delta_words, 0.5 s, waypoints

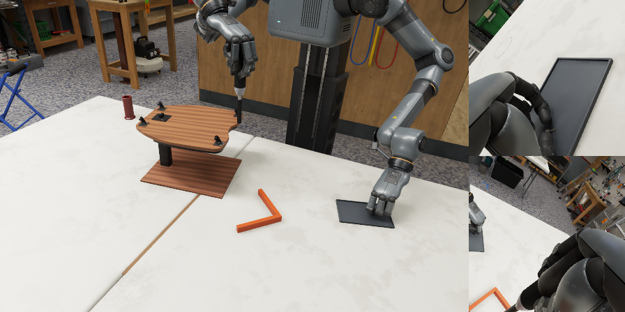R 20 257 797, 7 99 -9, 65 -11 -75, 20, tips 13 28 123, 25 65 124, 6 64 124, -14 43 56. L 430 640 716, 5 100 -7, 64 2 76, 0, tips 17 -34 108, 25 -58 109, 6 -44 75, -13 -41 67. Base. Camera 1406, 1 54 84, 100 -2 0

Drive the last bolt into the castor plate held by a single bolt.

R right 57 up 9 away 34 tipnear 1 ccw 20 close 15t508537484i499487496m500484492r500500500 L right 0 close 1t500500500i500500500m500500500r500500500 B500500500
